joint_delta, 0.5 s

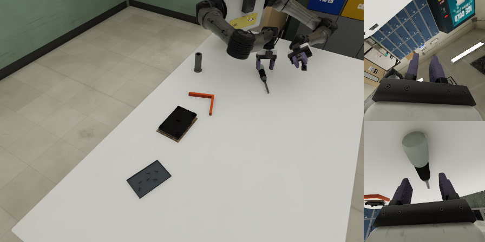R joints 95 17 -106 131 72 -94 -33, 359 -48 62, 33 -19 -93, 51 86 0, 61. L joints 68 31 -78 117 -8 -36 36, 540 -46 204, 67 -74 3, 54 52 66, 27. Torso joints 185. Base. Camera 1080 -1011 865, -57 35 -74, 52 86 0

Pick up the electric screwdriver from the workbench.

R466510460472442525482483 B500500500
